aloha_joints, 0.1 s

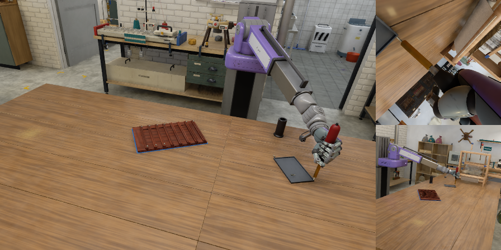R joints -28 73 199 -106 -18 15, 846 312 137, 89 -45 -10, 43 88 -19, 0, tips 36 64 102, 19 32 74, 5 29 74, -8 26 68, -20 28 66. Torso joints 655. Base. Camera 1623 38 663, -83 -20 -52, -27 96 5
[-0.489, 1.271, 0.199, -1.857, -0.322, 0.268, 0.00, 0.036, 0.064, 0.102, 0.019, 0.032, 0.074, 0.005, 0.029, 0.074, -0.008, 0.026, 0.068, -0.020, 0.028, 0.066, 0.655, 0.000, 0.000, 0.000]

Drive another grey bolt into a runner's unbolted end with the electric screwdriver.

[-0.486, 1.280, 0.196, -1.821, -0.315, 0.235, 0.00, 0.034, 0.066, 0.101, 0.020, 0.031, 0.070, 0.005, 0.029, 0.074, -0.008, 0.026, 0.066, -0.018, 0.029, 0.052, 0.655, 0.000, 0.000, 0.000]
